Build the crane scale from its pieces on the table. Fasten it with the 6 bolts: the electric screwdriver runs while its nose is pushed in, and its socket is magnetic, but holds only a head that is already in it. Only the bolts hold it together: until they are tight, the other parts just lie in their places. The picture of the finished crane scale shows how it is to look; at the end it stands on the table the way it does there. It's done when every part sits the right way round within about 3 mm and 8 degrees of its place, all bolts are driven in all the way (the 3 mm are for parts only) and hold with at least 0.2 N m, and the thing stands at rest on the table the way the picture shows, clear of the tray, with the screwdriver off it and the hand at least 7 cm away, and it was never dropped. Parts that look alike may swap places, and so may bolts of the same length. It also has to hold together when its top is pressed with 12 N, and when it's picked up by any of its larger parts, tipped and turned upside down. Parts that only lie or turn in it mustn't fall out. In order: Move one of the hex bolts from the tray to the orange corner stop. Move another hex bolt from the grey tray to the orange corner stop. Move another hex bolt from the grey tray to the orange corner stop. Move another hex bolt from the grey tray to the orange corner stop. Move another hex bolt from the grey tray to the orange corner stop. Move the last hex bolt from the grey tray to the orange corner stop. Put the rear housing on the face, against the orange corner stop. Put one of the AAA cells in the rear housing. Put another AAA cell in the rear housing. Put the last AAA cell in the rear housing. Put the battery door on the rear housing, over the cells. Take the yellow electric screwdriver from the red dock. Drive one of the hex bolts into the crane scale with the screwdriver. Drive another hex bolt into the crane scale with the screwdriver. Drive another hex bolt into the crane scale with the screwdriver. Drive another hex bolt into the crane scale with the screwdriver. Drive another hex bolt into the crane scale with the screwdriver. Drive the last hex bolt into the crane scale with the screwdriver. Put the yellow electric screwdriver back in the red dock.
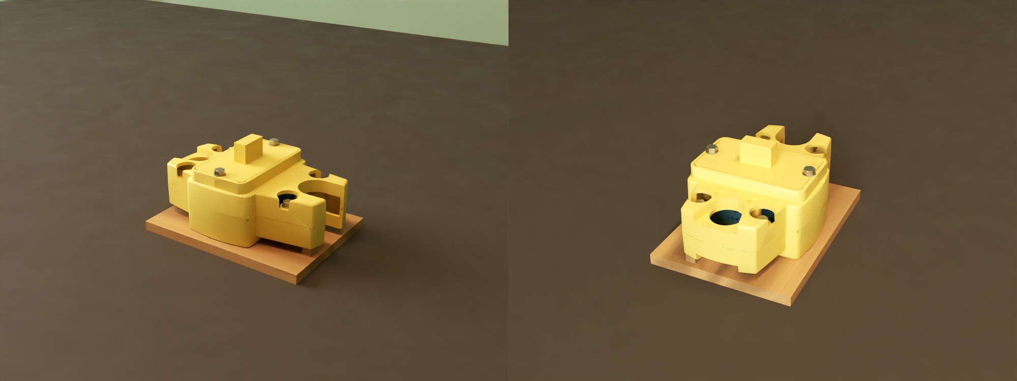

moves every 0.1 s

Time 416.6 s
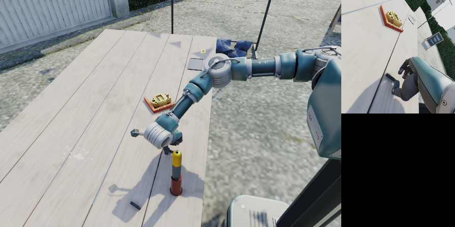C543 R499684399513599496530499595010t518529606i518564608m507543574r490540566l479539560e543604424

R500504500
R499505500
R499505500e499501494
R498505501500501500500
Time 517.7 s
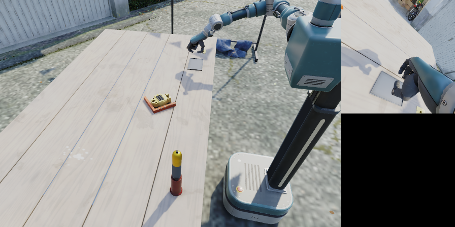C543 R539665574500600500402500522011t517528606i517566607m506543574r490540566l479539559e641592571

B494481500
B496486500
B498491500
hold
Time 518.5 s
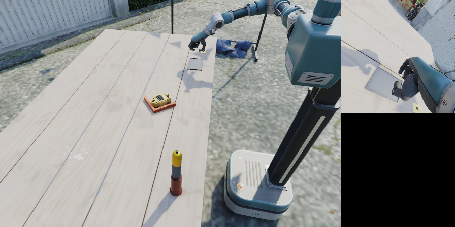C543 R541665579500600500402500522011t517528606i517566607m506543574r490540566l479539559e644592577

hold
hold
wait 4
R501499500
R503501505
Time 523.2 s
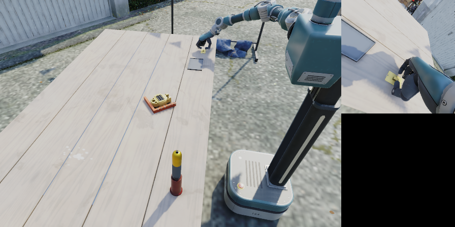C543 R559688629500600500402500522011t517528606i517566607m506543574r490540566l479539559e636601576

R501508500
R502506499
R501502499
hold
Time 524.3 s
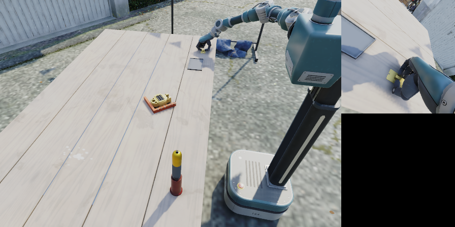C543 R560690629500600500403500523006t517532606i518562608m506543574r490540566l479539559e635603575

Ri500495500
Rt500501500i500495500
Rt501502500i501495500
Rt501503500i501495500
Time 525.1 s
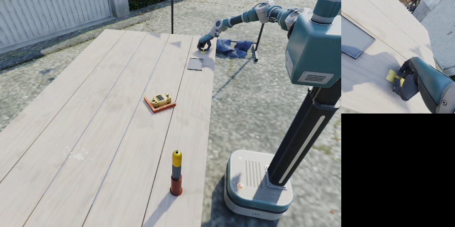C543 R560690629500600500403500523000t518534606i519555608m506543573r490540566l479539559e635603575

Rt501504498i501497498
Rt500503499m500500497r500500497
Rm500500497r500500497l501501498
Ri500497499m500500497l501501498
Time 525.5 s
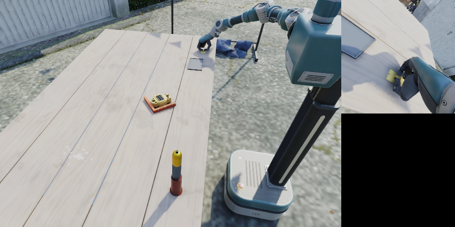C543 R560690629500600500403500523000t518535606i519555608m506543569r490540562l479540556e635603575

Rm500500497r500501498l500501498
Rm500501498r500501498l500501498
R500498498
R501495498r500501499
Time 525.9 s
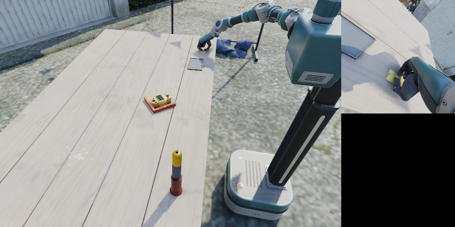C543 R559690629500600500403500523000t517535606i519554608m506544567r490541559l479541554e635603575

R501491498
R501485498
R501481497
R501480497
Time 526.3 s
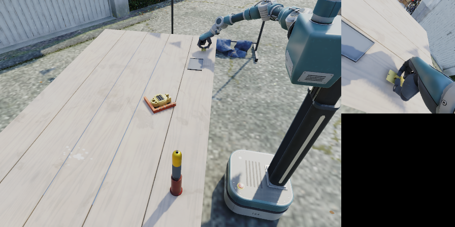C543 R560685629500600500403500523000t517535606i519554608m506544567r490541559l479541553e637600576

R501482498
R500487498t501503499
R500491499
hold
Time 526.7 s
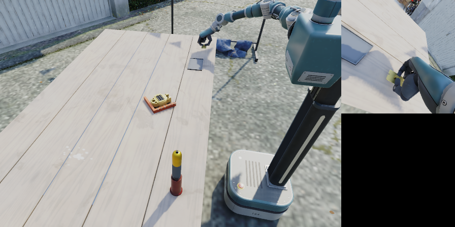C543 R560680629500600500403500523000t518535606i519554608m506544567r490541559l479541553e639597576

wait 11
R500498498
hold
hold
hold
hold
hold
hold
hold
R501499498
Rt500502499
hold
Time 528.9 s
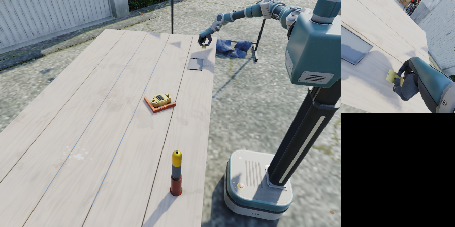C543 R559680629500600500403500523000t518535606i519554608m506544567r490541559l479541553e639597576

hold
Ri501497498
hold
hold
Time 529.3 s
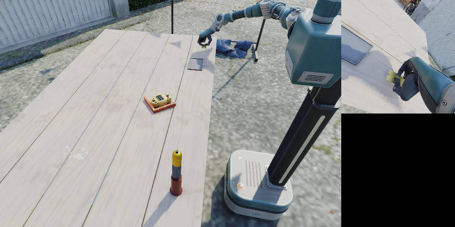C543 R559680629500600500403500523000t518535606i519554608m506544567r490541559l479541553e639597576

hold
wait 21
Rt501503499
hold
hold
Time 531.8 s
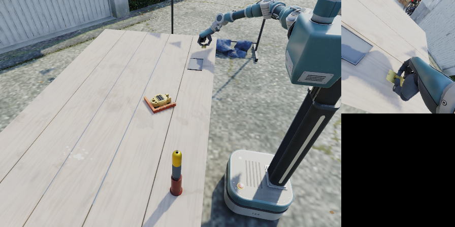C543 R559680629500600500403500523000t518535606i519554608m506544567r490541559l479541553e639597576

hold
R500498496
R498496491500499500500
R493492482500497500500
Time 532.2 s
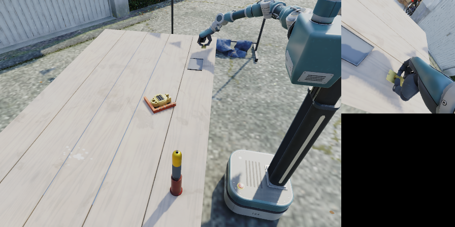C543 R559680627500600500402500522000t518535606i519554608m506544567r490541559l479541553e640597576

R486487470500496501500
R481484461500495501500
R479481456500494500500
R478480454500493500500
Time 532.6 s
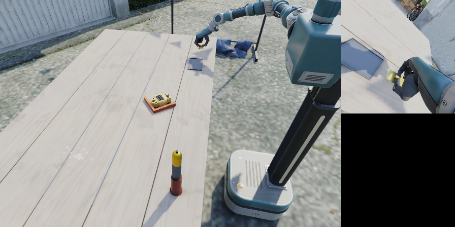C543 R551673612500600501401500515000t518535606i519554608m506544567r490541559l479541553e643594577

R478481452500493500500
R477486450500493501500
R476490449500494501500
R475494448500493501500
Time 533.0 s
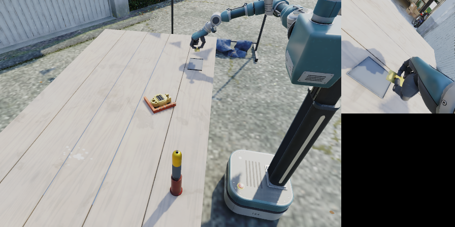C543 R541669593499600501400499506000t518535606i519554608m506544567r490541559l479541553e642593577

R475496448500493500500e483500500
R476498448500493500500
R476500448499493501500
R477503447499493501500
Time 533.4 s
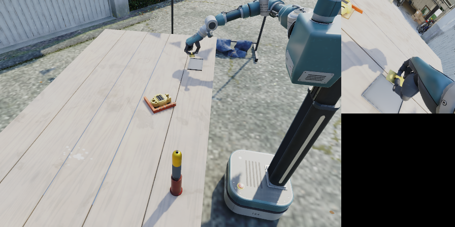C543 R531669573498600500400498496000t518535606i519554608m506544567r490541559l479541553e635594576

R476502447500493500500e473504497
R475500447500493500500
R475498449500493501500
R477498450500493501500
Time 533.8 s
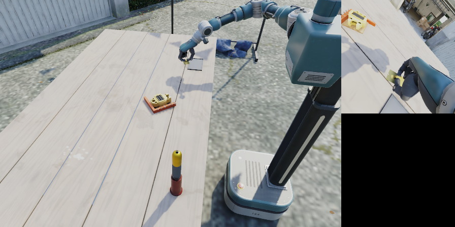C543 R521669552498600500401498486000t518535606i519554608m506544567r490541559l479541553e624596575

R477499451500493501500e468504492
R475500451500493501500
R474500450501493501500
R474500449500493501500
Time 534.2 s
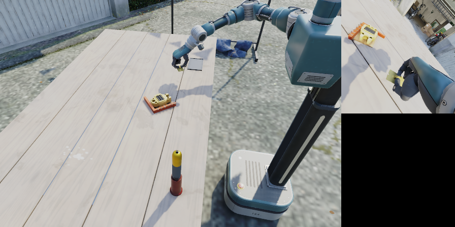C543 R511669533497600500403497476000t518535606i519554608m506544567r490541559l479541553e610598571

R474499449500493501500
R474498449500493500500e462504480
R474499449500493500500
R475499450500493501500
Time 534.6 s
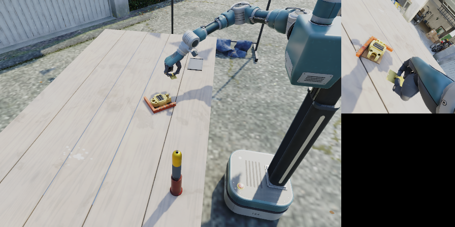C543 R500669513497600500406497467000t518535606i519554608m506544567r490541559l479541553e595600563

R478499450500493501500
R481498450500493501500e468503473
R481499450500494501500
R481500453500494501500
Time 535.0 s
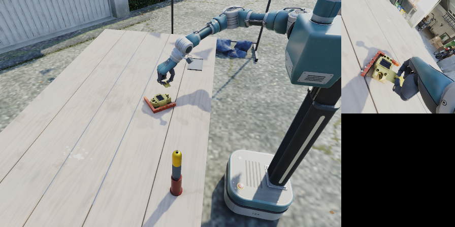C543 R491669493496600499409496458000t518535606i519554608m506544567r490541559l479541553e582602552

R483504461500495501500
R487504473500496501500
R493505485
R498505493
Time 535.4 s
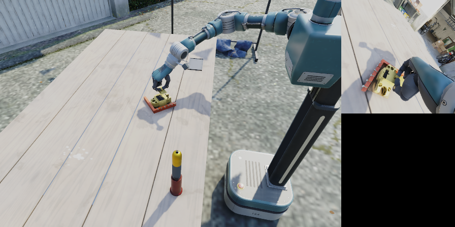C543 R486671483496600499411496454000t518535606i519554608m506544567r490541559l479541553e575604543

hold
hold
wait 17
R501501498
R500503496
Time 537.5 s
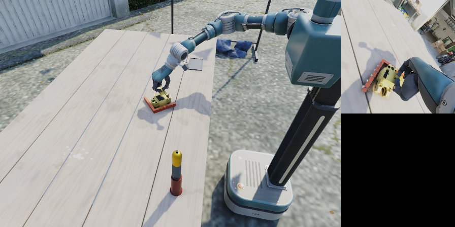C543 R486672483495600499411495454000t518535606i519554608m506544567r490541559l479541553e575605543

R500507495
R500509494
R499511494500500499500
R499510494
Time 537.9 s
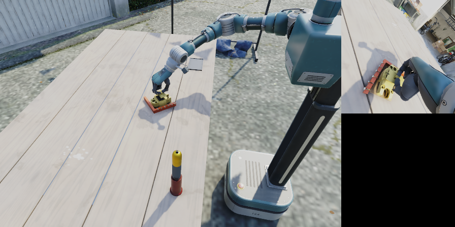C543 R486675482496600499411496454000t518535606i519554608m506544567r490541559l479541553e574607541

R499508495e496502494
R499505496
hold
hold
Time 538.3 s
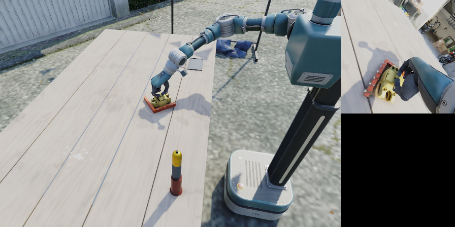C543 R485678480497600499411496454000t518535606i519554608m506544567r490541559l479541553e572608539

hold
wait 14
R501501498499501500500
R502503498
R502504499499500499500
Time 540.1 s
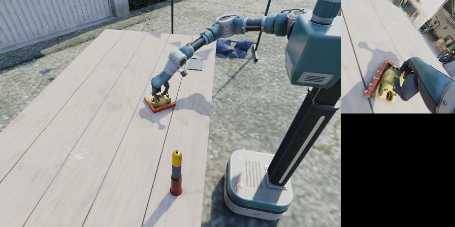C543 R485679480497600498411496455000t518535606i519554608m506544567r490541559l479541553e573608539

R502504500499500499500
hold
R501499499500500500500
hold
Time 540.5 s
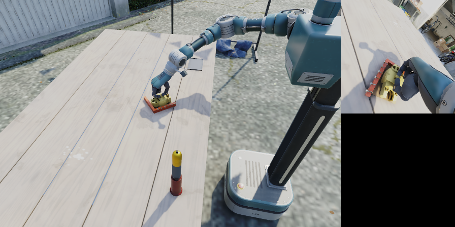C543 R485679480497600497411496455000t518535606i519554608m506544567r490541559l479541553e573609539

hold
hold
hold
hold
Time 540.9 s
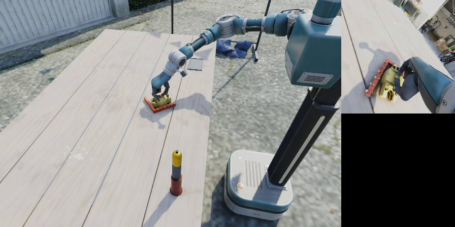C543 R485679480497600497411496455000t518535606i519554608m506544567r490542559l479541553e573609539

Rt500503499i500497499
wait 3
R501500499
hold
hold
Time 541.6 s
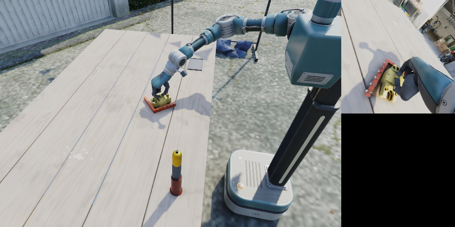C543 R485679480497600497411496455000t518535606i519554608m506544567r490542559l479541553e573609539

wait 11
R502501499
R502502500
hold
R501500501
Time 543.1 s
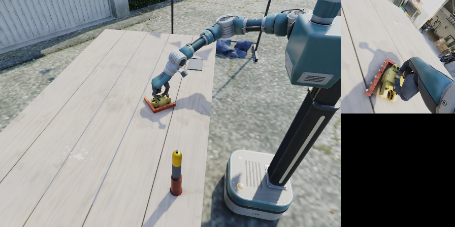C543 R485680480497600497411496455000t518535606i519554608m506544567r490542559l479541553e573609539

R500499501
R500499501
R500499501
hold
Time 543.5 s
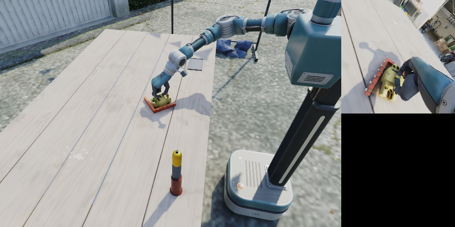C543 R485680481498600497411496455000t518535606i519554608m506544567r490542559l479541553e573609539

hold
R500500500
hold
Rt500501499i500499499
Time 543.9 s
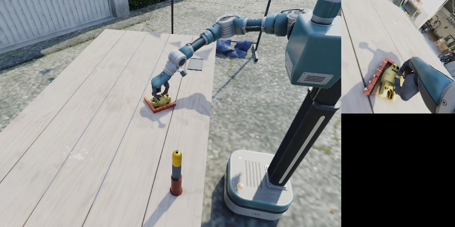C543 R485680481497600497411496455000t518535606i519554608m506544567r490542559l479541553e573609539

R501500498t500499500i500501500
R501500497
Rt500498500i500502500
R501499498t500497500i500503500
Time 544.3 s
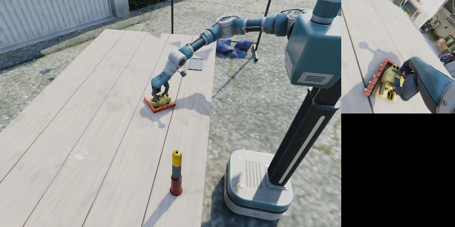C543 R485680481497600497411496455000t518534606i519555608m506544567r490542559l479541553e573609539

Rt500496500i499505500
Rt500498500i499505500m500499504r500499503l500499503
Rt500501500m500499505r500499505l500499504
Ri500502500m500500505r500499505l500499504
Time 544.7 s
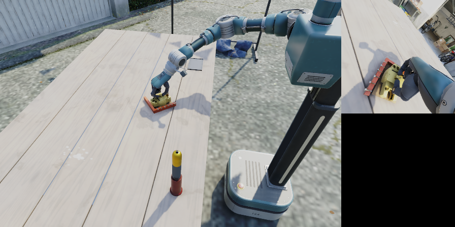C543 R485680481497600497411496455005t518532606i518560608m506543570r490541562l479540556e573609539

Rm500500504r500500504l500499503
R500499498l500499502
R499499498
R499499498l500500501
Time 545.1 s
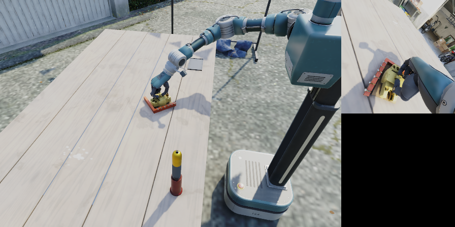C543 R485680481497600497411496455004t518533606i518561608m506543574r491540566l479539559e573609539

R499499498
R499499497
R499499497
R499499498
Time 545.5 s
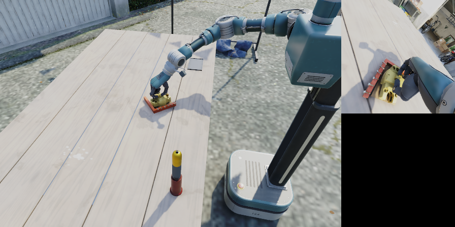C543 R484679480498600497411496455004t518533606i518561608m506543574r490541566l479539559e572609538

R499499498
hold
R500499497
R499499498
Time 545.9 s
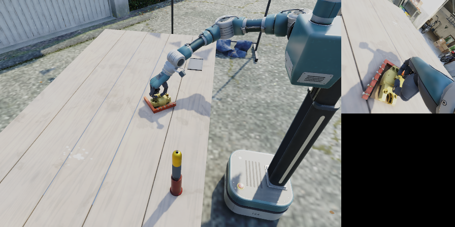C543 R483679480497600497411496455004t518533606i518561608m506543574r490541566l479539559e572609537

R499499497
Rt500500501
hold
R502500500
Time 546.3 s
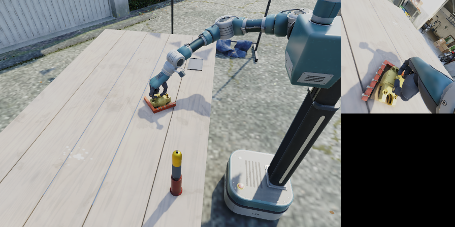C543 R483679480497600497411496455005t518532607i518561608m506543574r490541566l479539559e571609537

R503500500
R503500501
R503499500t499497500i499503500
R503497500t499496500i499504500
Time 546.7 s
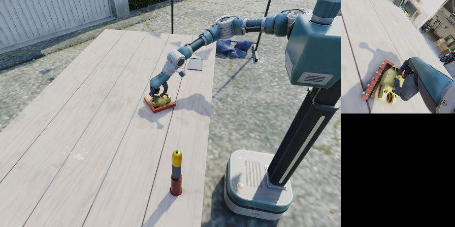C543 R484679480497600497411496455006t518532607i518562608m506543574r490541566l479539559e572609538

R503494499t500496500
R501488500i500502500
R501483499
R501480499
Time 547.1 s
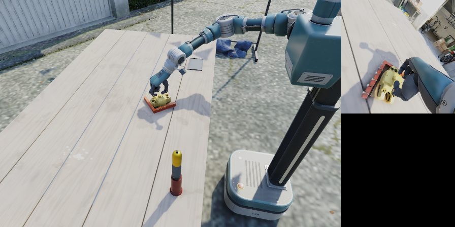C543 R484675480497600497411496455011t518528607i518565608m506543574r490541566l479539559e572607539

R501482499
R500486499
R501492499
hold
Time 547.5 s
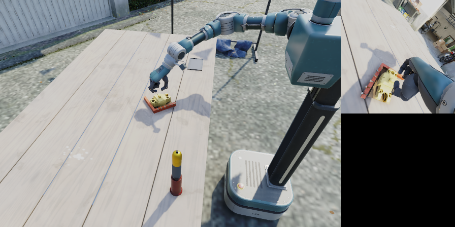C543 R484670480497600497411496455011t518528607i518565608m506543574r490541566l479539559e572605540

hold
R501499499
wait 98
Rt499497500i499503500
R501497499501501500500t499492500i499509500
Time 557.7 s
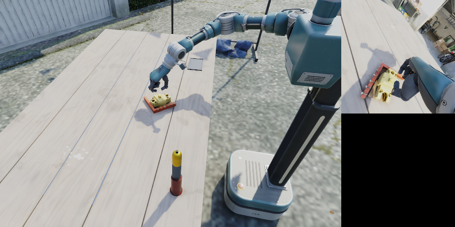C543 R484669480497600497411496455014t517527607i517567608m506543574r490541566l479539559e572605540

R501494499502502499500t498488502i498513501
R500491499502502499500t497485509i498516510
R500490499502502498500t498485514i498517517
R500490498502502499500t500482514i500514514
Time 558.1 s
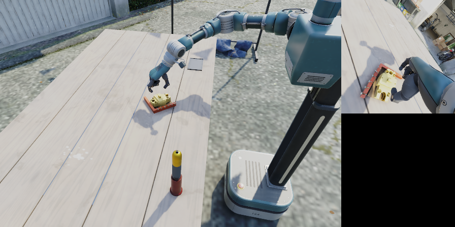C543 R484666481499600500410499457042t515509619i514589622m506543574r490541566l479539559e572603540

R501492498502502499500t501481509i500516506e496492497
R501496498t501483502i501512500
Rt500489499i500510498
hold
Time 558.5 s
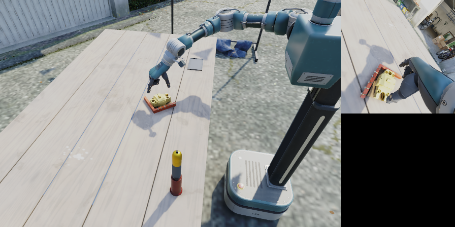C543 R484665480500600501409500459069t515489623i515604624m506543574r490541566l479539559e571600539

hold
hold
B500504500
B500515500
B499530500
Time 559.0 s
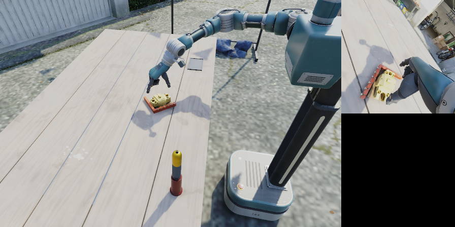C543 R483665479500600501409500459071t515488623i515605623m506543574r490541566l479539559e570601537

B499545500
B498556501
B499563501
B498566500
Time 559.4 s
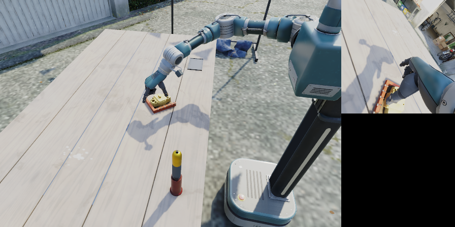C543 R480665458500600501409500458071t515488623i515605623m506543574r490541566l479539559e566600517

B499564500
B499557500
B499547500
B499534500
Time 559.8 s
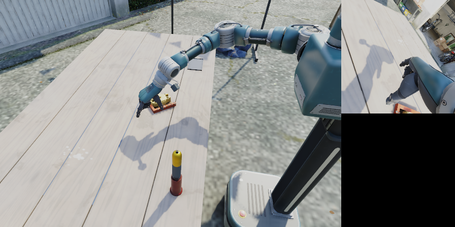C543 R475665434500600501409500458071t515488623i515605623m506543574r490541566l479539559e562601494

B499519500
hold
hold
hold
